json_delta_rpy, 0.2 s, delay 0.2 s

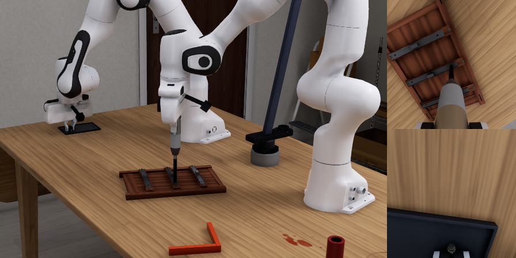R 440 -679 15, 0 1 -100, 100 8 0, 2. L 401 43 213, -1 1 -100, 71 71 0, 32. Camera 1359 1529 774, -54 -78 -31, -83 56 2

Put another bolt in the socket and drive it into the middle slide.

{"right": {"grip": 0.00}, "left": {"position": {"x": -0.1, "y": 1.1, "z": -1.9}, "grip": 0.00}}
